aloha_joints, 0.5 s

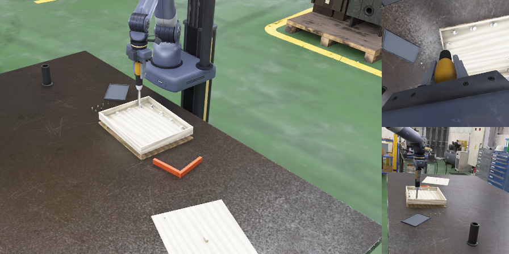R joints -33 25 87 0 67 -150, 418 234 185, 0 0 -100, -5 100 0, 36. Torso joints 430. Base. Camera 1514 1648 1062, -60 -59 -54, -73 68 5
[-0.577, 0.444, 1.527, 0.001, 1.171, -2.611, 0.33, 0.430, 0.000, 0.000, 0.000]

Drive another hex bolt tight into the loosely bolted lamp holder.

[-0.578, 0.451, 1.536, 0.001, 1.154, -2.610, 0.00, 0.430, 0.000, 0.000, 0.000]
